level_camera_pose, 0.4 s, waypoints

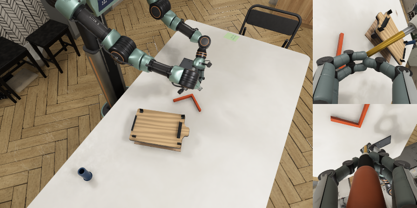R 150 838 689, 22 79 57, -69 -29 67, 18, tips 0 -18 145, 12 16 146, -12 18 145. L 170 933 760, -25 63 -73, -75 -60 -26, 0, tips 0 5 129, 12 -5 130, -12 -3 130. Base. Camera 1088, -4 83 56, 100 5 0
R538709422522579557431471567018t500500500i500500500m500500500 L542733440475563427425440474000t500500500i500500500m500500500 B500500500

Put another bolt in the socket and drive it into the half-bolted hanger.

R537709422521579557462453580003t500532483i500477490m500473486 L542733440475563427425440474001t500497498i500504498m500504498
